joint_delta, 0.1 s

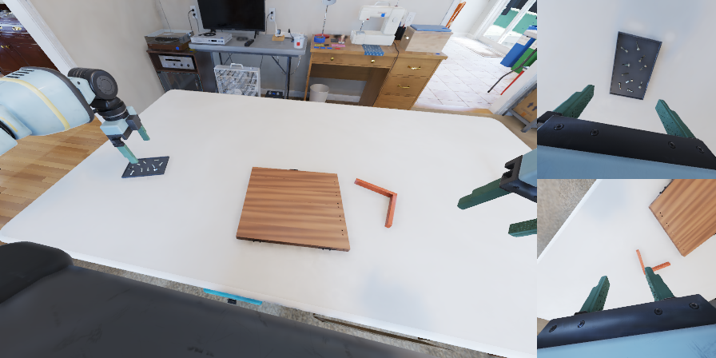R joints 141 72 -91 130 -83 94 -93, 414 -312 1004, 21 0 -98, 46 89 9, 62. L joints 119 58 -94 58 92 -86 -72, 582 542 862, 0 0 -100, 95 30 0, 108. Torso joints 366. Base. Head 11 50. Camera 204 15 1263, 63 13 -77, 20 -98 0

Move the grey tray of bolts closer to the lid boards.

R497500497500497497499500 L482492494417510522432500 T502 E500500
